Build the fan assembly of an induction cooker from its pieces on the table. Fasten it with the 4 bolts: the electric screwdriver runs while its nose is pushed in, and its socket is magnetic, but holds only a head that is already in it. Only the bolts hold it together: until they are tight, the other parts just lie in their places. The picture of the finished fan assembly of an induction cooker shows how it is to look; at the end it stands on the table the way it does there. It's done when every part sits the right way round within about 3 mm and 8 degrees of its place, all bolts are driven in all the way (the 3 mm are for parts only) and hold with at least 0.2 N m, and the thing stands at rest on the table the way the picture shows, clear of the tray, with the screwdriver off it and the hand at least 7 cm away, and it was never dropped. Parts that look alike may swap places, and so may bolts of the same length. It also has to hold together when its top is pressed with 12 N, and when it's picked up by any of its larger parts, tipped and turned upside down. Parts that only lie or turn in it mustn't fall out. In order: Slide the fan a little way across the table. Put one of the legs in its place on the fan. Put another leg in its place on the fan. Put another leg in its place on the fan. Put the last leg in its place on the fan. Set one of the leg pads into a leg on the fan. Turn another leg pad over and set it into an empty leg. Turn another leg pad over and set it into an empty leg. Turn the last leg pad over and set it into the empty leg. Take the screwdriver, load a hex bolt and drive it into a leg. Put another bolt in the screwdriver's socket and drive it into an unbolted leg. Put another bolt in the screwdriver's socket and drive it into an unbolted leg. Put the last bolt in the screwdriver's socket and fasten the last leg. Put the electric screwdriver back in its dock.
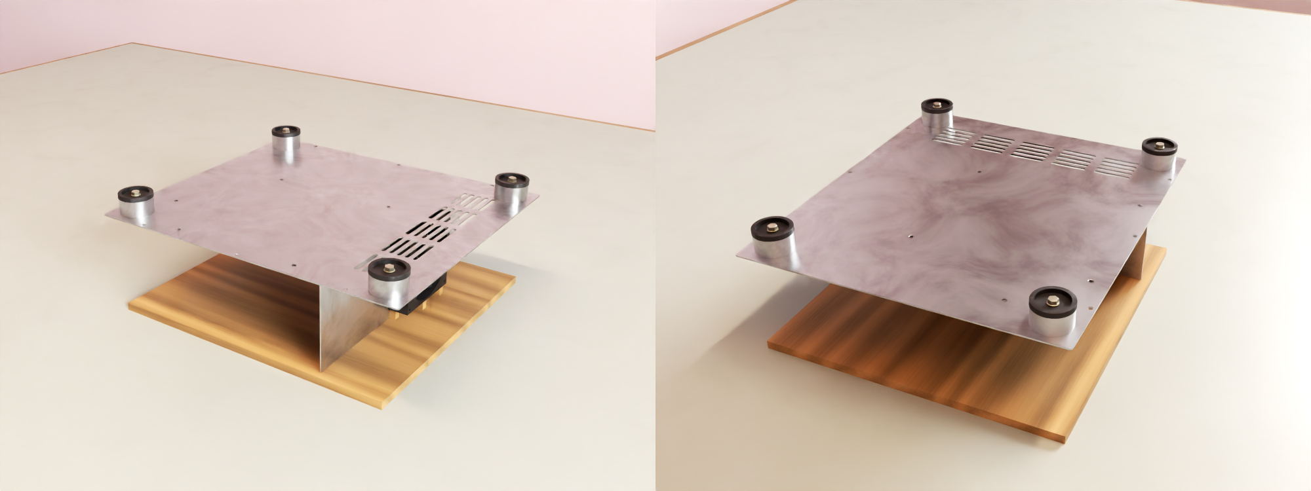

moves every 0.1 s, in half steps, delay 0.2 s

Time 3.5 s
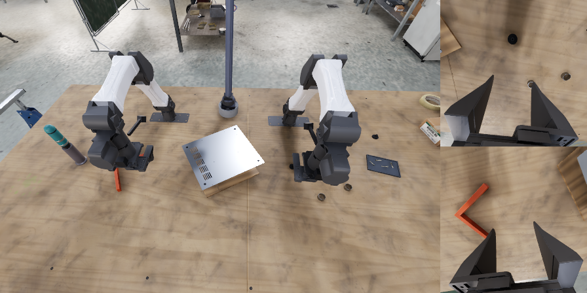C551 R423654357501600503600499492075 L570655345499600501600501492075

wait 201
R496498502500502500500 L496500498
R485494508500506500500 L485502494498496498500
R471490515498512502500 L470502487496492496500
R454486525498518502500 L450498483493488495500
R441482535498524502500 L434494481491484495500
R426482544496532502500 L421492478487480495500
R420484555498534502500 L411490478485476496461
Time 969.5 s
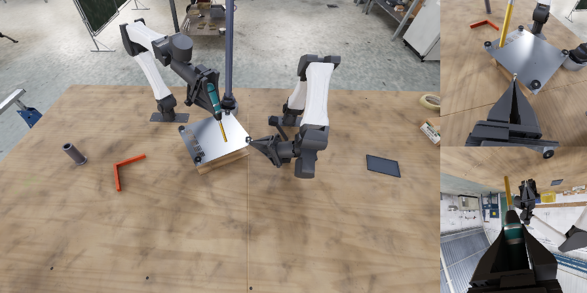C551 R496612375575532442557514581033 L522644366418549529539511592002

R519434512465470476500 L500496500
R517436510465470478500
R517440508468474479500
R517448504470478481500
R518454500470480483500
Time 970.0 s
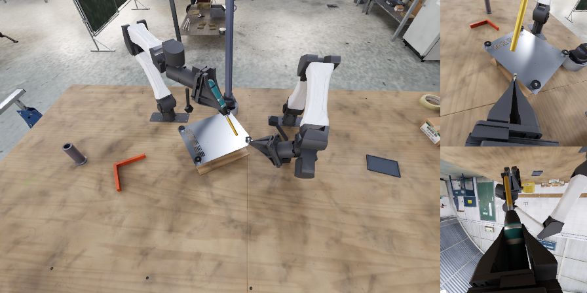C551 R499610378590518459537520591033 L522644366418549529539510592002

R517462494472484483500
R519466492474488485500
R521470494478490486500
R519466494
R515464492
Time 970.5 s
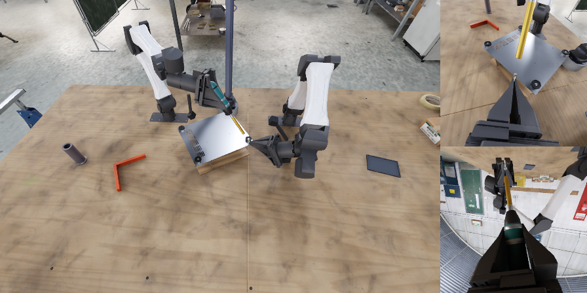C551 R503611378594511469528525593033 L522644366418549529539510592002

R511460495
hold
hold
hold
hold
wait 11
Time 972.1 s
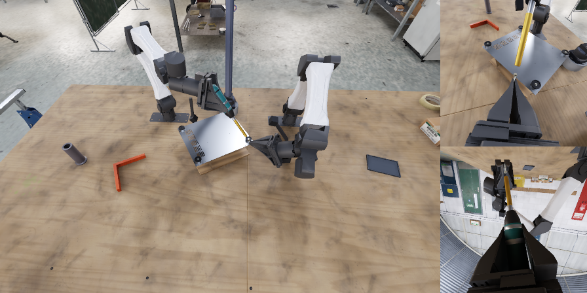C551 R504613378595511470527525593033 L522644366418549529539510592002

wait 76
L498494502
R508450497 L494488505498500500500
R506448497483500490500 L492484505
L491480507
R504448498 L492482505496502500500
L494484505
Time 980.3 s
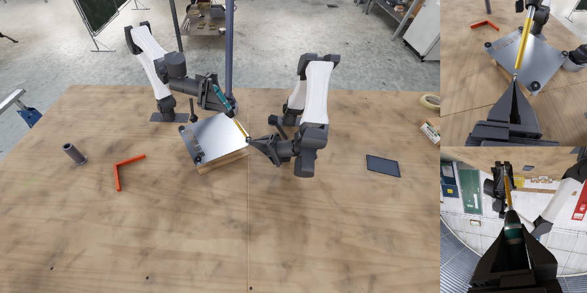C551 R504613378594512469527525593033 L521642367418550529539510592002

R506446499483498488500 L494484503
R506454497485498490500 L494482503498500502500
R504460498487500491500 L492480503498500504500
R504468498489500493500 L492478505501500506500
R504474496491500493500 L493478509501500508500
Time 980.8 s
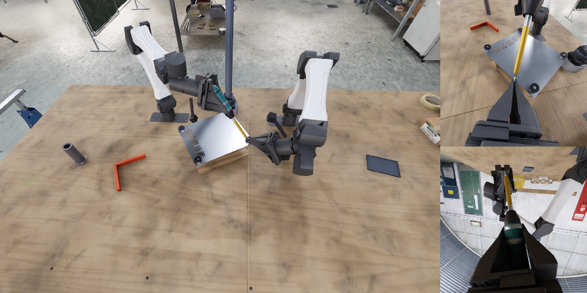C551 R504614378594512469527525593033 L521641367418550529539511591002

L493478511
R504476498 L493478511501500510500
R504476498491500495500 L491478507
L486478502503500510500
L484478500
L484478500
L484476504
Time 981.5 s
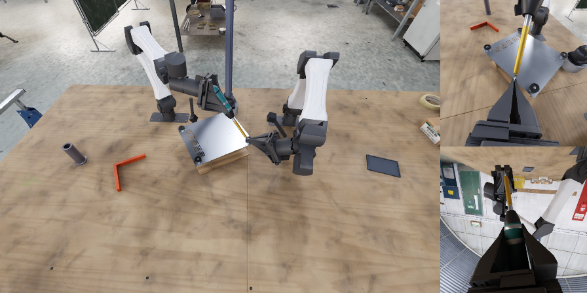C551 R504614378594512469527524593033 L520641367418550529539511591002

L487476507501500510500
L487476511
L487478513
L487478511
L488478503503500510500
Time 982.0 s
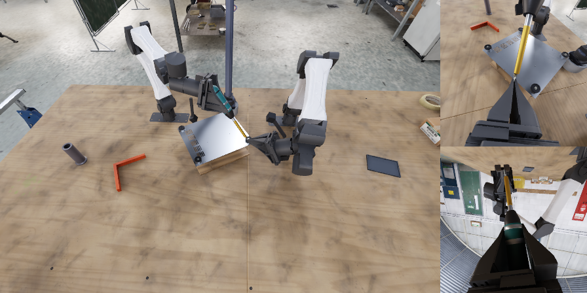C551 R504614378594512469527524593033 L520641368418550529539512591002

R504474496 L488478499
hold
L488478501
L488480503501500506500
L490480505498498500500
R504470498491500493500 L492478505493498495500
R506466497491500491500 L492474505491498487500
R506464497493502489500 L492472505490496485500
